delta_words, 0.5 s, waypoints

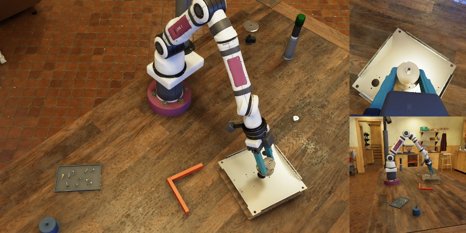R 305 1003 584, 38 89 -25, -56 0 -83, 40. Camera 1880, 1 79 61, 100 -2 0

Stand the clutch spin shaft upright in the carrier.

R down 24 away 2 tipaway 0 close 40
